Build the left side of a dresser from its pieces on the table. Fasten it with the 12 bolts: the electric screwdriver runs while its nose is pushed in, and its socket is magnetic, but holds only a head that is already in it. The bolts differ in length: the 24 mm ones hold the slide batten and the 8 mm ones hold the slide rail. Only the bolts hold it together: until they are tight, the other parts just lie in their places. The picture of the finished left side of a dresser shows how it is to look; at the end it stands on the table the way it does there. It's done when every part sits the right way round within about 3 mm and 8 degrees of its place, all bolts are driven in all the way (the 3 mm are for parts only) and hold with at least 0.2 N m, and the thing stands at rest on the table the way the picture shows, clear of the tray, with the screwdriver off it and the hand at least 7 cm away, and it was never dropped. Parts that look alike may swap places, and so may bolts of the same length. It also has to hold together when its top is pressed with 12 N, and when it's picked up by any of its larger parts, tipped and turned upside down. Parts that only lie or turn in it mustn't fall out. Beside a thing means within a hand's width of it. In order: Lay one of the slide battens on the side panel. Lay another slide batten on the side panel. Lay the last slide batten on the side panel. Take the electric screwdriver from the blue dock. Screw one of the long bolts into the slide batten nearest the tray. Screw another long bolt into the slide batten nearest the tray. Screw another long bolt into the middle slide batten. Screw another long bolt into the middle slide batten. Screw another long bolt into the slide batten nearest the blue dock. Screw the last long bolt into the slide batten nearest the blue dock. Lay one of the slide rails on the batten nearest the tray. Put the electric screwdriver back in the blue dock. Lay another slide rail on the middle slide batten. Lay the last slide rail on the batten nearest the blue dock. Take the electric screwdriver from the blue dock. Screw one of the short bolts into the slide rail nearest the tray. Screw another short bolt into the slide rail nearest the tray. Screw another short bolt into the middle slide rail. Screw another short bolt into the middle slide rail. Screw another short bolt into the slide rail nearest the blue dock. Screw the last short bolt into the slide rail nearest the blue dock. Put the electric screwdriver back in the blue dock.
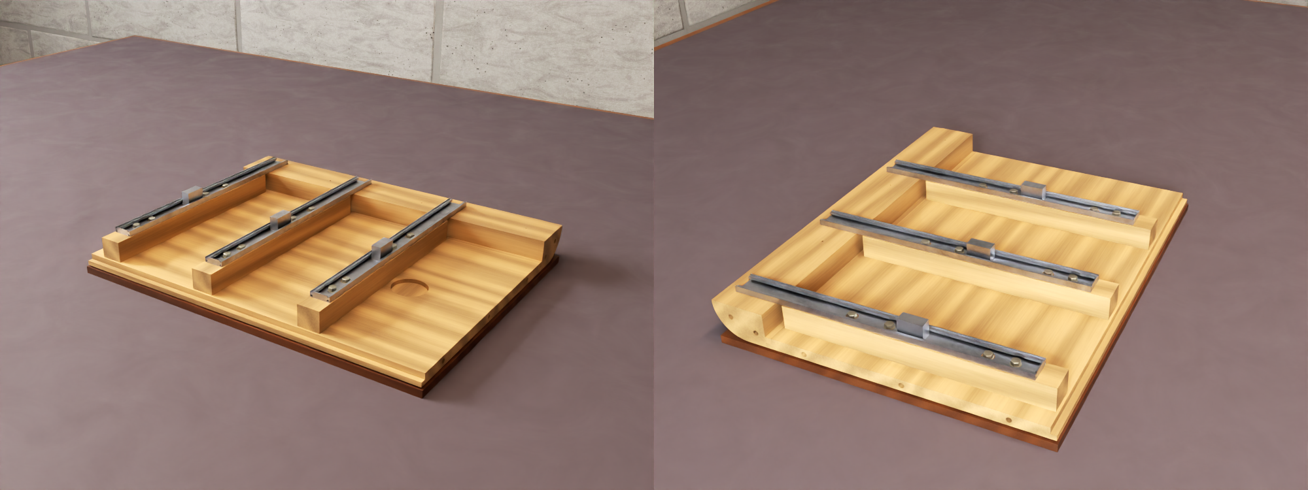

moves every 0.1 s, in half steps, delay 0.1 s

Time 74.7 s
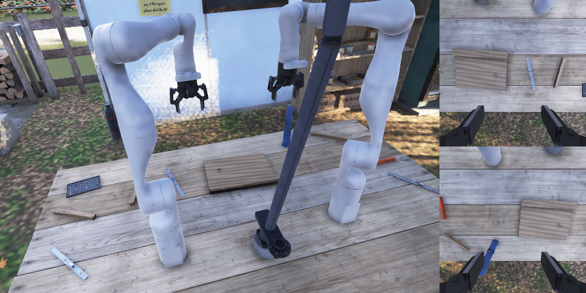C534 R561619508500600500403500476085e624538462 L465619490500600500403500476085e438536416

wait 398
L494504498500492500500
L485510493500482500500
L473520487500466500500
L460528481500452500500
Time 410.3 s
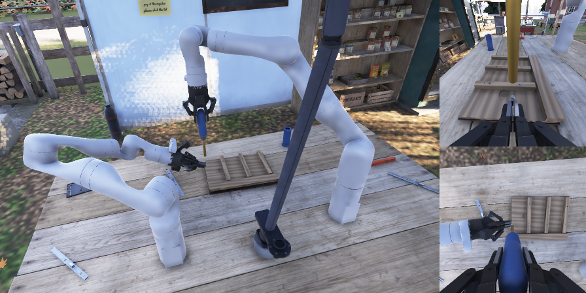C534 R474631491501600500599499517032e549560471 L470687490586547518521499402002e350617425

R498526499
R499526502
R499518502
R500514500
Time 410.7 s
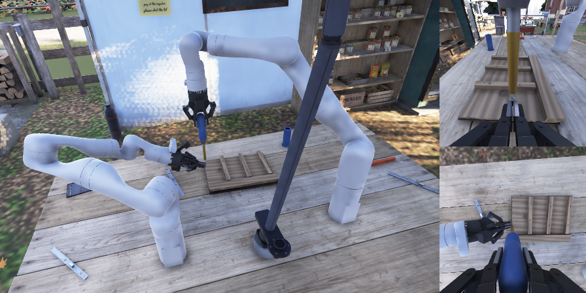C534 R474636491501600500599499517032e549561472 L470687490586547518521499402002e350617425

R501508498
R501508498
R500502500499496502500
R500498500500492500500
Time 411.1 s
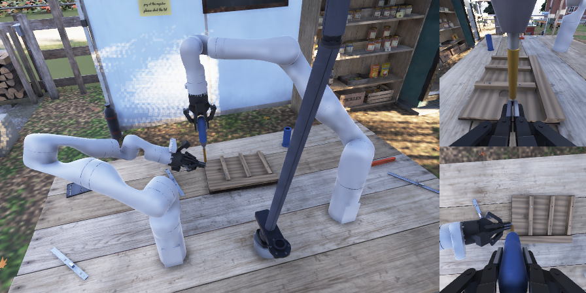C534 R474639491501600500599499517032e549560472 L470687490586547518521499402002e350617425

R498496499500498500500
R499498497500506500500
L500500500
hold
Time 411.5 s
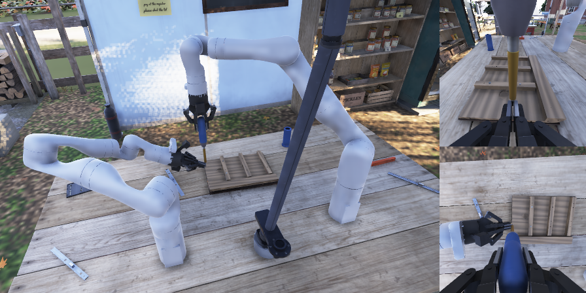C534 R474639491501600500599499517032e549561472 L470687490586547518521499402002e350617425

R498496499499502502500
hold
L500500500
R500498500
hold
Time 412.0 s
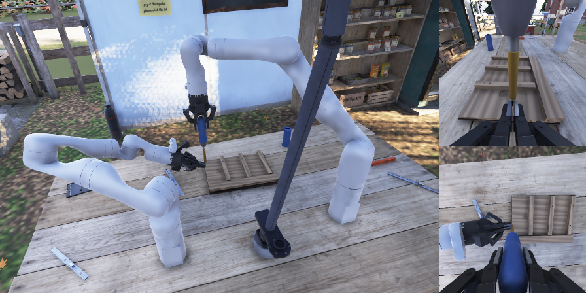C534 R474639491501600500599499516032e549560472 L470687490587547518521499402002e350617425

hold
hold
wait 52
L500502500500500500508
hold
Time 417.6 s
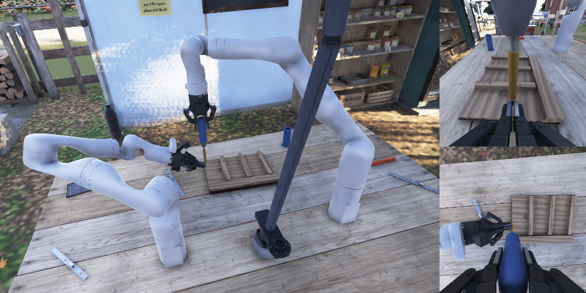C534 R474639491501600500599499516032e549560472 L470687490586547518521499402002e350617425

hold
hold
R500498500
hold
